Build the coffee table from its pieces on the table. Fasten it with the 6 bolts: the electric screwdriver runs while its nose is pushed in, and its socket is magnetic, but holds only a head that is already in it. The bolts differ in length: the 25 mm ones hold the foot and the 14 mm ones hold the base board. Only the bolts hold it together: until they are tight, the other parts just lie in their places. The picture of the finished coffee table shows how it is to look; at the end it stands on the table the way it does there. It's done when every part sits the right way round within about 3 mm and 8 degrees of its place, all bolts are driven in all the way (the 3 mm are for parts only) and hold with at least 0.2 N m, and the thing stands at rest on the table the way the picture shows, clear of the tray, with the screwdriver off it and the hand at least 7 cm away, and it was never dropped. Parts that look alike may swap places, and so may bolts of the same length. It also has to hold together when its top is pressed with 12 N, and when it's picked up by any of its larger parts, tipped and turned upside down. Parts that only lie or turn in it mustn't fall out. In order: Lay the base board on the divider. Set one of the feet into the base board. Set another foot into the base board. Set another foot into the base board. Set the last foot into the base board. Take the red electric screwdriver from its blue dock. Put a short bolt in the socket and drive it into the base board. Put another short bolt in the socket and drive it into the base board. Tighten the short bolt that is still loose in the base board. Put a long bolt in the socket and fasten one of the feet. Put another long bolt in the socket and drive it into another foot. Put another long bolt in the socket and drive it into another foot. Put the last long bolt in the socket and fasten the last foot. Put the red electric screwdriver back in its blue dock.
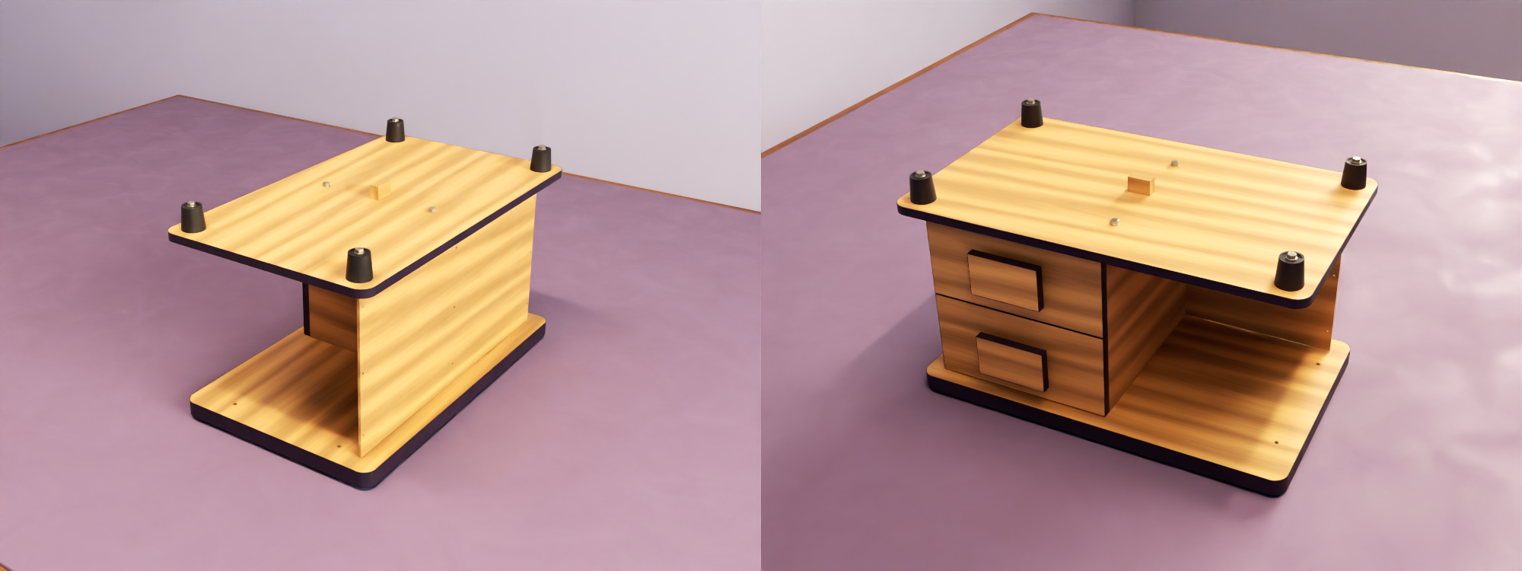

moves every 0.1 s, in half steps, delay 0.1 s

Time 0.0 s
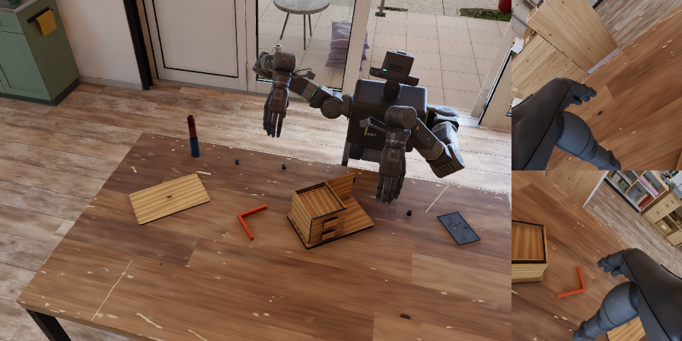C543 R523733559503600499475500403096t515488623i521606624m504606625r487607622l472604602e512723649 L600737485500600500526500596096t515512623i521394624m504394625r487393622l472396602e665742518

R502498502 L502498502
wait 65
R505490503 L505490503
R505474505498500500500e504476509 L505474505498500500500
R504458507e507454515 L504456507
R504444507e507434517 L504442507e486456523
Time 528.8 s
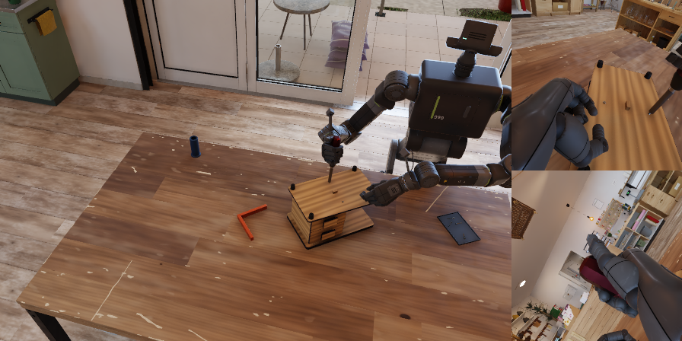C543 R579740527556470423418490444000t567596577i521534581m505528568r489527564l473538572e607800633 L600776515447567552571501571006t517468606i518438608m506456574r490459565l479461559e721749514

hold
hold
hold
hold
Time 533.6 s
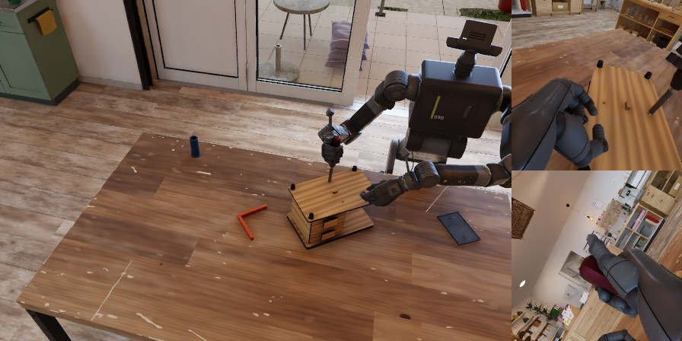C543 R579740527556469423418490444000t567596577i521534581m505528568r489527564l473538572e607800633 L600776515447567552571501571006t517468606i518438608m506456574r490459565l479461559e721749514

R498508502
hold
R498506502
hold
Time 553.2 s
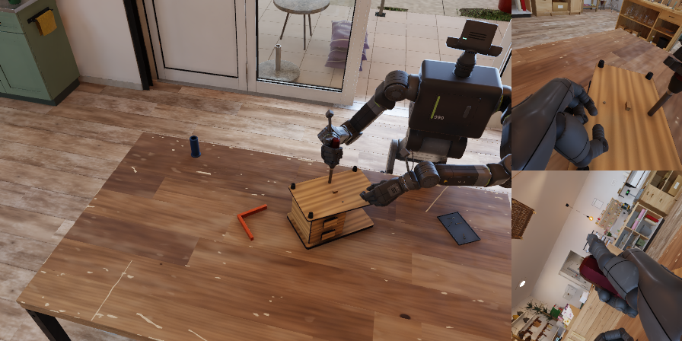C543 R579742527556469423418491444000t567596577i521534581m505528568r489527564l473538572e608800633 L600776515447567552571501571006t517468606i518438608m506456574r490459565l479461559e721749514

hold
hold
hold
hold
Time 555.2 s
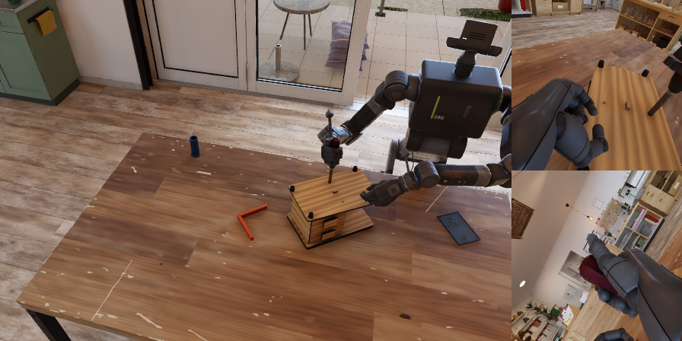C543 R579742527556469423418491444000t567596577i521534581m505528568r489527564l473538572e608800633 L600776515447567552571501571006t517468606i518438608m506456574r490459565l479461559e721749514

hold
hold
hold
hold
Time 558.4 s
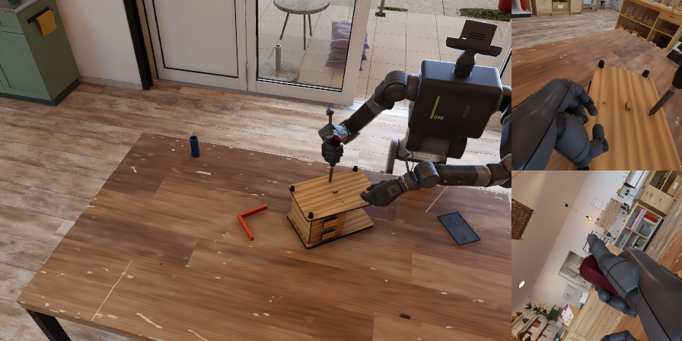C543 R579739527556469423418492444000t567596577i521534581m505528568r489527564l473538572e606799633 L600776515447567552571501571006t517468606i518438608m506456574r490459565l479461559e721749514

hold
hold
hold
hold
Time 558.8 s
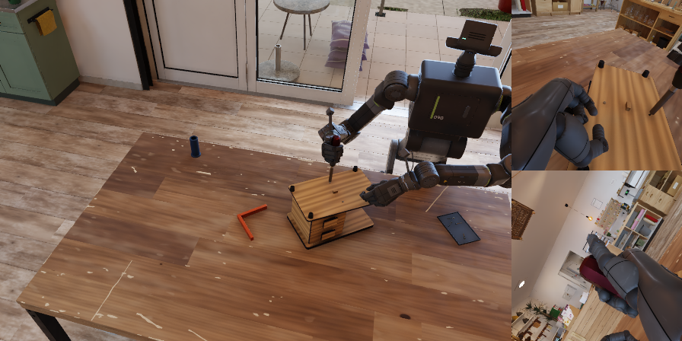C543 R579739527556469423418491444000t567596577i521534581m505528568r489527564l473538572e606799633 L600776515447567552571501571006t517468606i518438608m506456574r490459565l479461559e721749514

hold
hold
hold
hold
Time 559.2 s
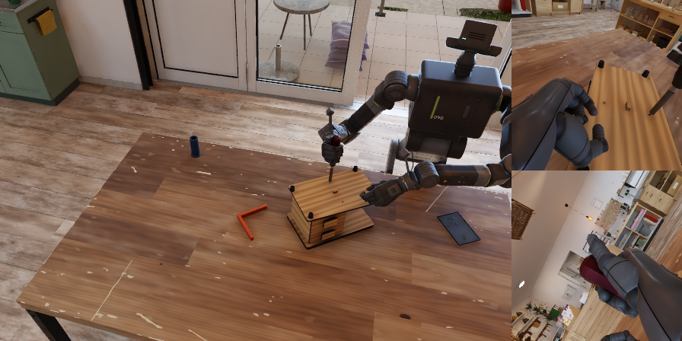C543 R579739527556469423418492444000t567596577i521534581m505528568r489527564l473538572e606799633 L600776515447567552571501571006t517468606i518438608m506456574r490459565l479461559e721749514

hold
hold
hold
hold
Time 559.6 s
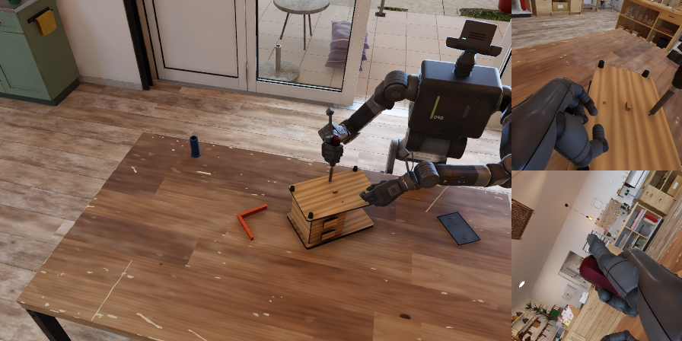C543 R579739527556469423418492444000t567596577i521534581m505528568r489527564l473538572e606799633 L600776515447567552571501571006t517468606i518438608m506456574r490459565l479461559e721749514

hold
hold
hold
hold
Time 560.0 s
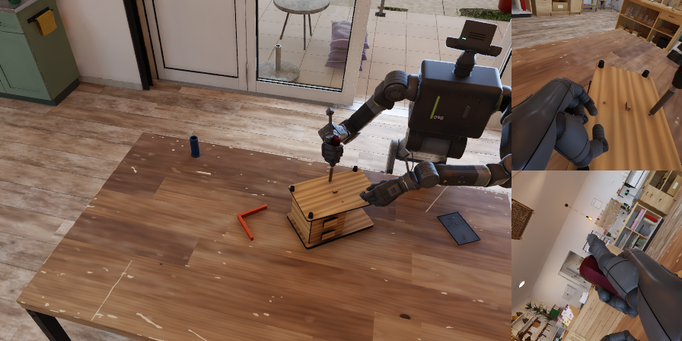C543 R579739527556469423418492444000t567596577i521534581m505528568r489527564l473538572e606799633 L600776515447567552571501571006t517468606i518438608m506456574r490459565l479461559e721749514

hold
hold
hold
hold
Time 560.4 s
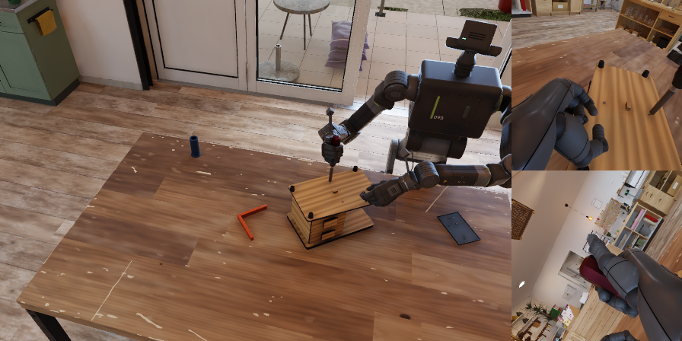C543 R579739527556469423418492444000t567596577i521534581m505528568r489527564l473538572e606799633 L600776515447567552571501571006t517468606i518438608m506456574r490459565l479461559e721749514

hold
hold
hold
hold
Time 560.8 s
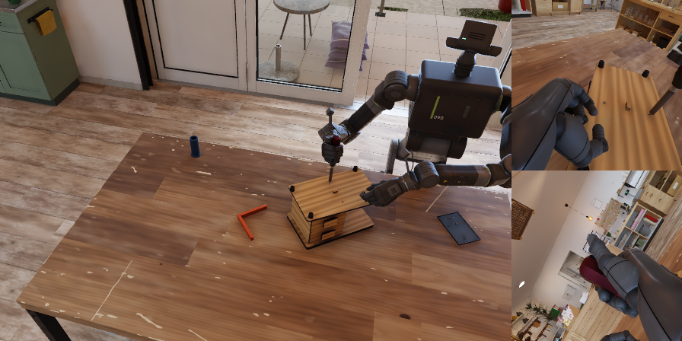C543 R579739527556469423418492444000t567596577i521534581m505528568r489527564l473538572e606799633 L600776515447567552571501571006t517468606i518438608m506456574r490459565l479461559e721749514

hold
hold
hold
hold
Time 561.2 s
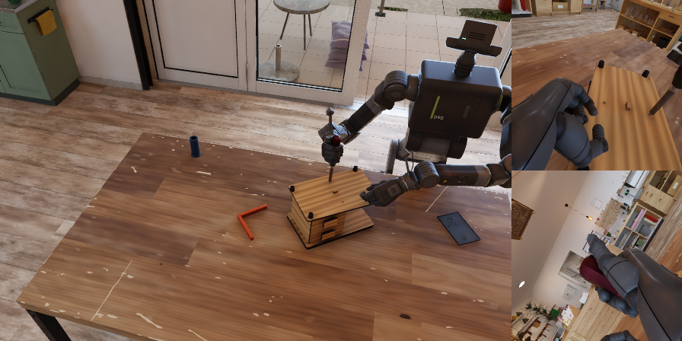C543 R579739527556469423418492444000t567596577i521534581m505528568r489527564l473538572e606799633 L600776515447567552571501571006t517468606i518438608m506456574r490459565l479461559e721749514

hold
hold
hold
hold
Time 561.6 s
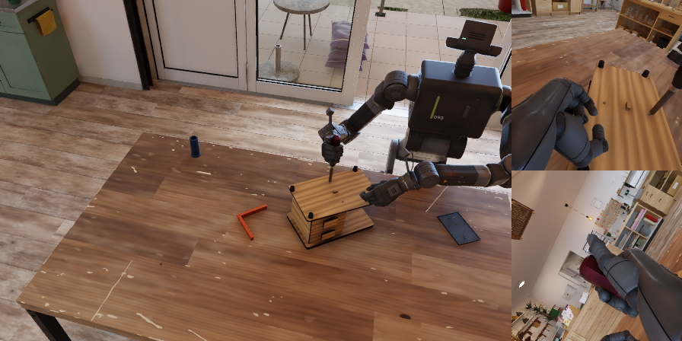C543 R579739527556469423418492444000t567596577i521534581m505528568r489527564l473538572e606799633 L600776515447567552571501571006t517468606i518438608m506456574r490459565l479461559e721749514

hold
hold
hold
hold
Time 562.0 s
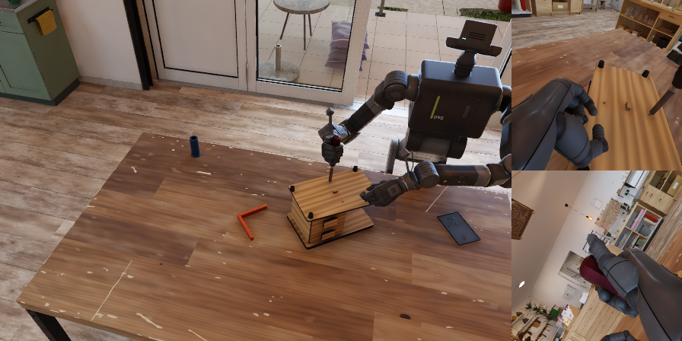C543 R579739527556469423418492444000t567596577i521534581m505528568r489527564l473538572e606799633 L600776515447567552571501571006t517468606i518438608m506456574r490459565l479461559e721749514

hold
hold
hold
hold
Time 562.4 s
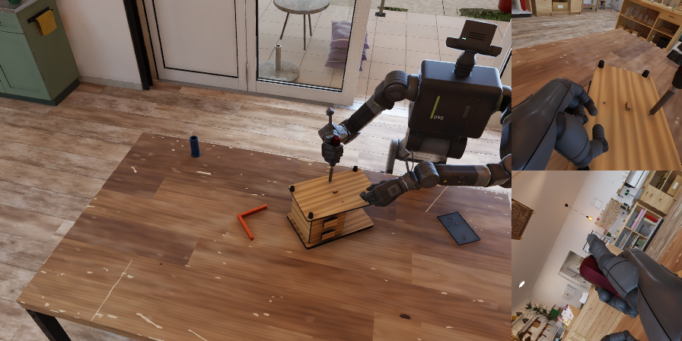C543 R579739527556469423418492444000t567596577i521534581m505528568r489527564l473538572e606799633 L600776515447567552571501571006t517468606i518438608m506456574r490459565l479461559e721749514

hold
hold
hold
hold
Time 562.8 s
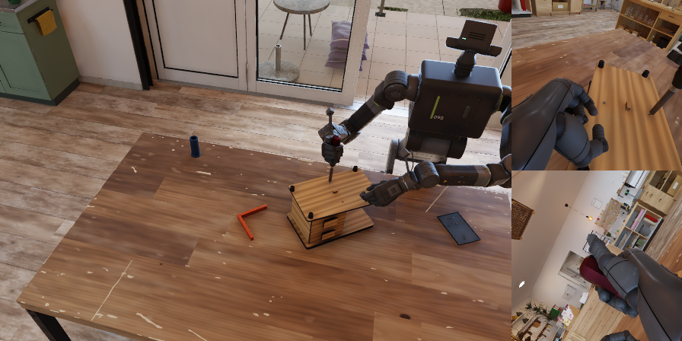C543 R579739527556469423418491444000t567596577i521534581m505528568r489527564l473538572e606799633 L600776515447567552571501571006t517468606i518438608m506456574r490459565l479461559e721749514

hold
hold
hold
hold
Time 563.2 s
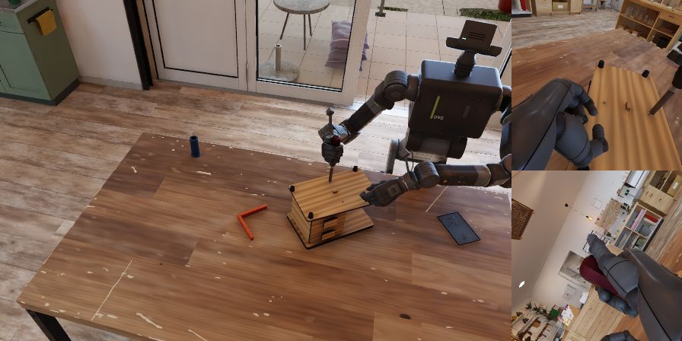C543 R579739527556470423418491444000t567596577i521534581m505528568r489527564l473538572e606799633 L600776515447567552571501571006t517468606i518438608m506456574r490459565l479461559e721749514

hold
hold
hold
hold
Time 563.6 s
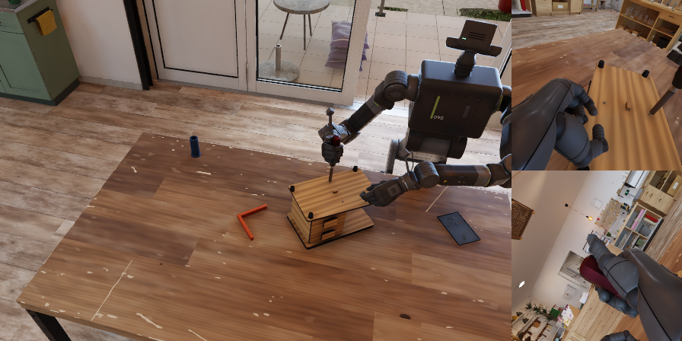C543 R579739527556470423418491444000t567596577i521534581m505528568r489527564l473538572e606799633 L600776515447567552571501571006t517468606i518438608m506456574r490459565l479461559e721749514

hold
hold
hold
hold
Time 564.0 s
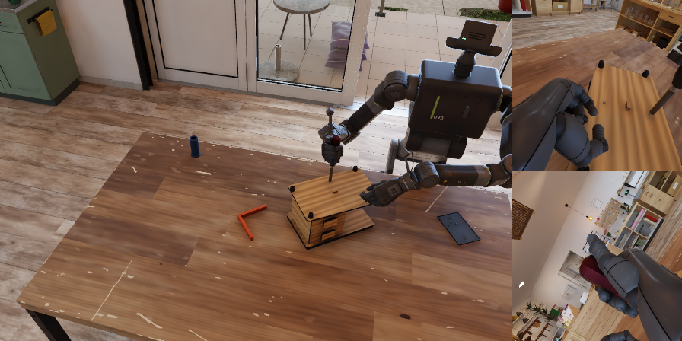C543 R579739527556470423418491444000t567596577i521534581m505528568r489527564l473538572e606799633 L600776515447567552571501571006t517468606i518438608m506456574r490459565l479461559e721749514

hold
hold
hold
hold
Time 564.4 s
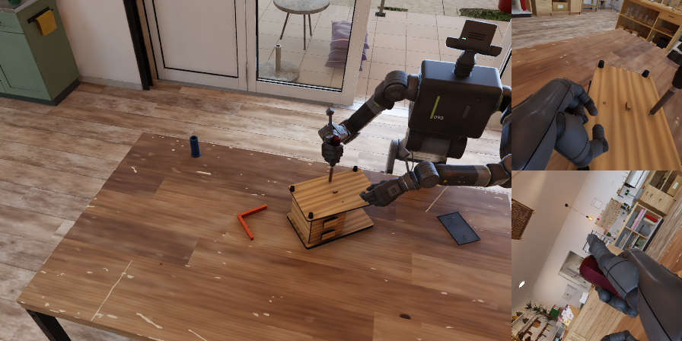C543 R579739527556470423418491444000t567596577i521534581m505528568r489527564l473538572e606799633 L600776515447567552571501571006t517468606i518438608m506456574r490459565l479461559e721749514

hold
hold
hold
hold
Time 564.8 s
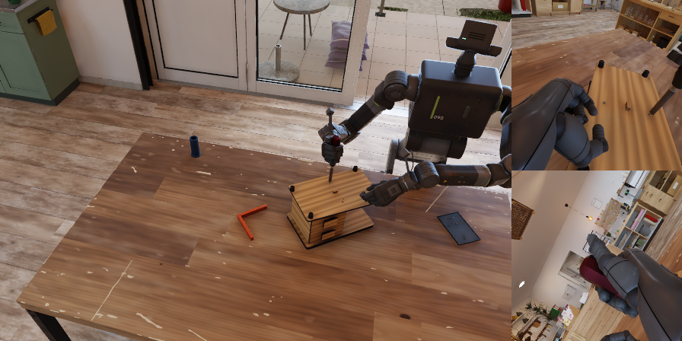C543 R579739527556470423418491444000t567596577i521534581m505528568r489527564l473538572e606799633 L600776515447567552571501571006t517468606i518438608m506456574r490459565l479461559e721749514

hold
hold
hold
hold
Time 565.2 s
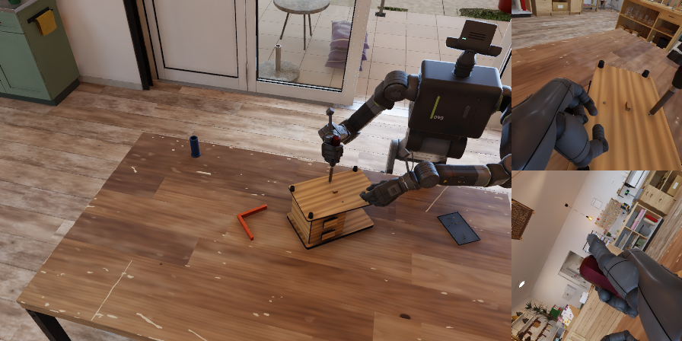C543 R579739527556470423418491444000t567596577i521534581m505528568r489527564l473538572e606799633 L600776515447567552571501571006t517468606i518438608m506456574r490459565l479461559e721749514

hold
hold
hold
hold
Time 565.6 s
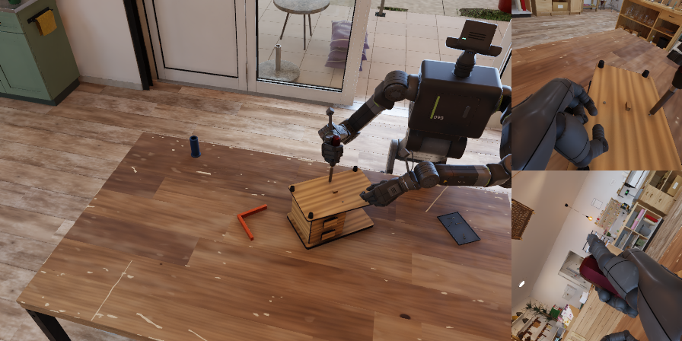C543 R579739527556470423418491444000t567596577i521534581m505528568r489527564l473538572e606799633 L600776515447567552571501571006t517468606i518438608m506456574r490459565l479461559e721749514

hold
hold
hold
hold
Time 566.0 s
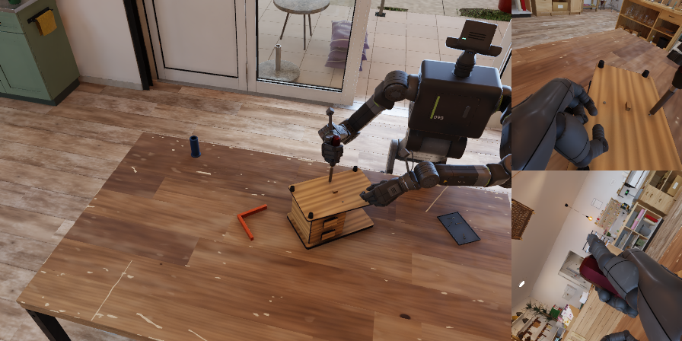C543 R579739527556470423418491444000t567596577i521534581m505528568r489527564l473538572e606799633 L600776515447567552571501571006t517468606i518438608m506456574r490459565l479461559e721749514

hold
hold
hold
hold
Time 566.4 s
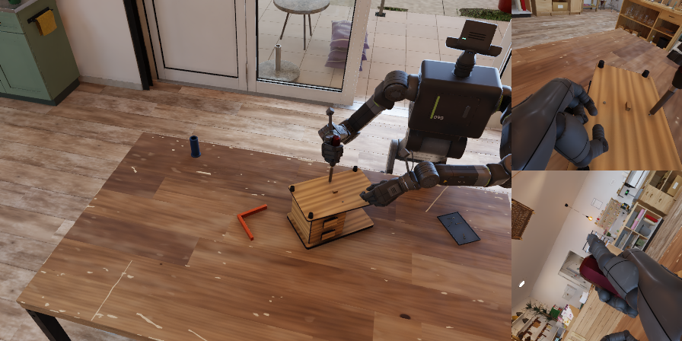C543 R579739527556470423418491444000t567596577i521534581m505528568r489527564l473538572e606799633 L600776515447567552571501571006t517468606i518438608m506456574r490459565l479461559e721749514

hold
hold
hold
hold
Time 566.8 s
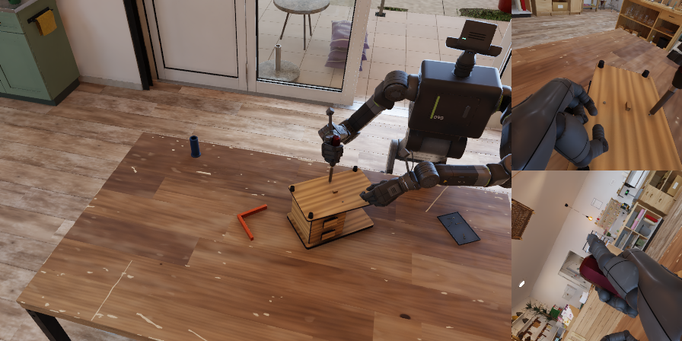C543 R579739527556470423418491444000t567596577i521534581m505528568r489527564l473538572e606799633 L600776515447567552571501571006t517468606i518438608m506456574r490459565l479461559e721749514

hold
hold
hold
hold
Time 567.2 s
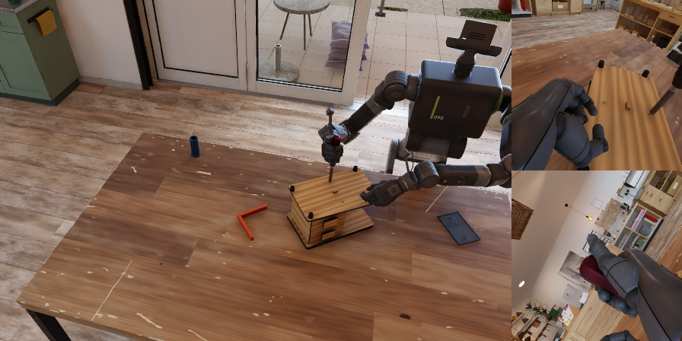C543 R579739527556470423418492444000t567596577i521534581m505528568r489527564l473538572e606799633 L600776515447567552571501571006t517468606i518438608m506456574r490459565l479461559e721749514

hold
hold
hold
hold
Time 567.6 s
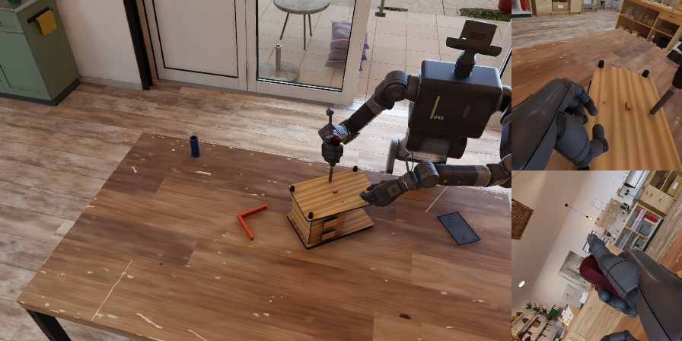C543 R579739527556470423418492444000t567596577i521534581m505528568r489527564l473538572e606799633 L600776515447567552571501571006t517468606i518438608m506456574r490459565l479461559e721749514

hold
hold
hold
hold
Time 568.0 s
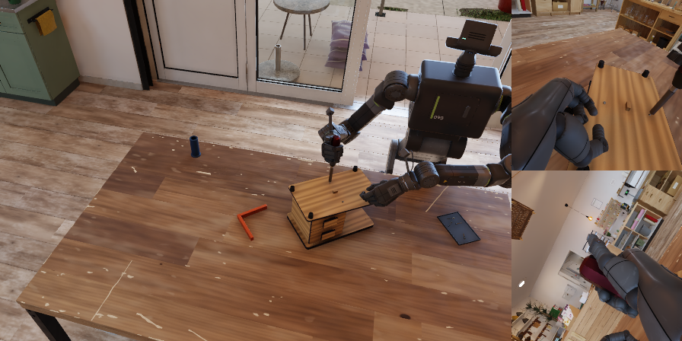C543 R579739527556470423418492444000t567596577i521534581m505528568r489527564l473538572e606799633 L600776515447567552571501571006t517468606i518438608m506456574r490459565l479461559e721749514

hold
hold
hold
hold
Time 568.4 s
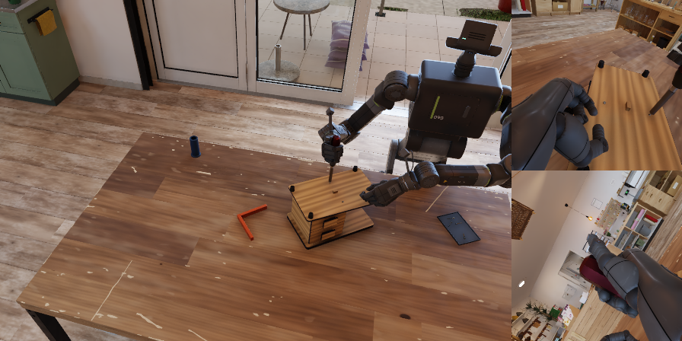C543 R579739527556470423418492444000t567596577i521534581m505528568r489527564l473538572e606799633 L600776515447567552571501571006t517468606i518438608m506456574r490459565l479461559e721749514

R502494502
R500494500
R498494500
R498496498
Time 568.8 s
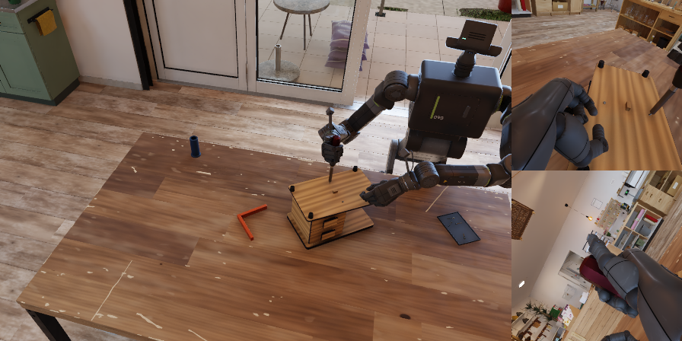C543 R579739527556470423418492444000t567596577i521534581m505528568r489527564l473538572e605799633 L600776515447567552571501571006t517468606i518438608m506456574r490459565l479461559e721749514

R498496498
hold
R500496500
R500496500
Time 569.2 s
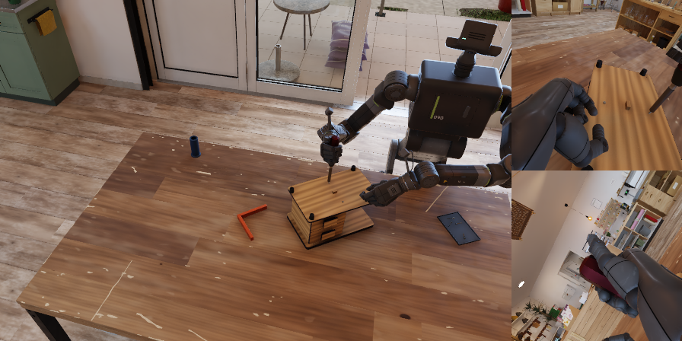C543 R578738526556470423418492444000t567596577i521534581m505528568r489527564l473538572e604798633 L600776515447567552571501571006t517468606i518438608m506456574r490459565l479461559e721749514

R500496500
hold
hold
hold
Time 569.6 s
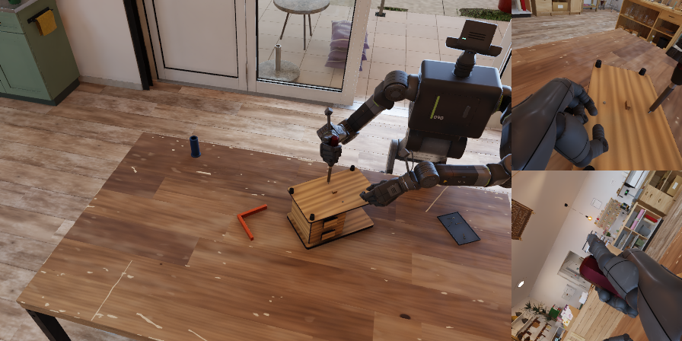C543 R578738526556470423418492444000t567596577i521534581m505528568r489527564l473538572e604798633 L600776515447567552571501571006t517468606i518438608m506456574r490459565l479461559e721749514

hold
hold
hold
hold
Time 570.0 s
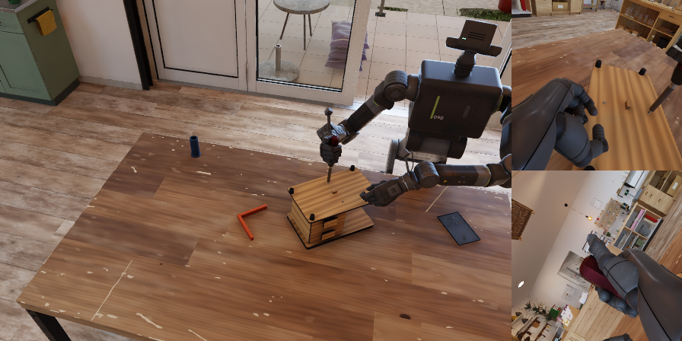C543 R578738526556470423418492444000t567596577i521534581m505528568r489527564l473538572e604798633 L600776515447567552571501571006t517468606i518438608m506456574r490459565l479461559e721749514

hold
hold
hold
hold
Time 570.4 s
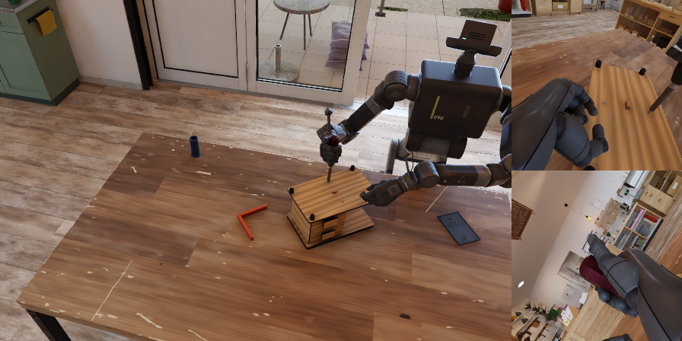C543 R578738526556470423418492444000t567596577i521534581m505528568r489527564l473538572e604798633 L600776515447567552571501571006t517468606i518438608m506456574r490459565l479461559e721749514

hold
hold
hold
hold
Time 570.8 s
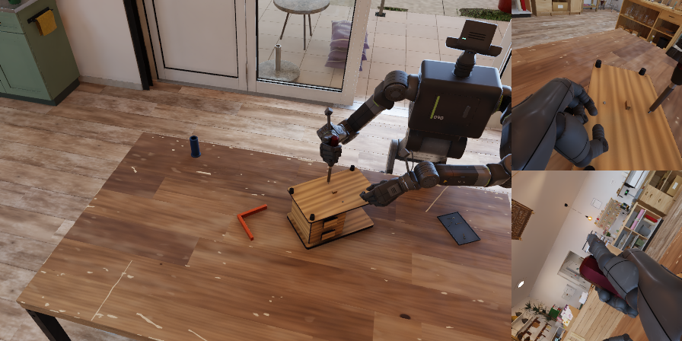C543 R578738526556470423418492444000t567596577i521534581m505528568r489527564l473538572e604798633 L600776515447567552571501571006t517468606i518438608m506456574r490459565l479461559e721749514

hold
hold
hold
hold
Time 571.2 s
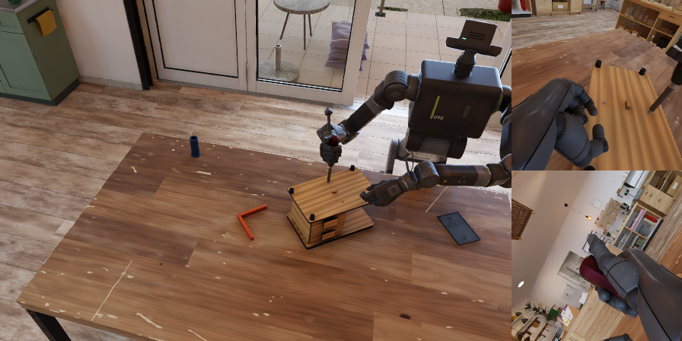C543 R578738526556470423418492444000t567596577i521534581m505528568r489527564l473538572e604798633 L600776515447567552571501571006t517468606i518438608m506456574r490459565l479461559e721749514

hold
hold
hold
hold
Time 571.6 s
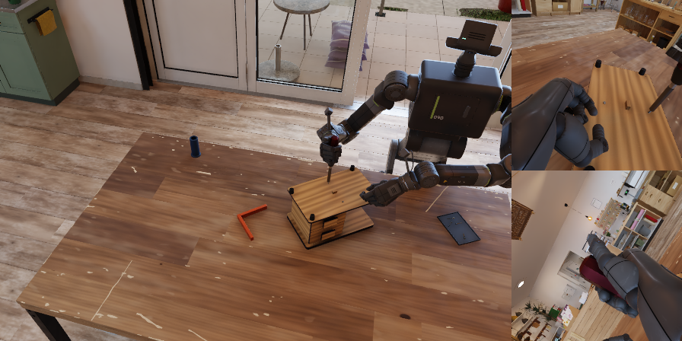C543 R578738526556470423418492444000t567596577i521534581m505528568r489527564l473538572e604798633 L600776515447567552571501571006t517468606i518438608m506456574r490459565l479461559e721749514

hold
hold
hold
hold
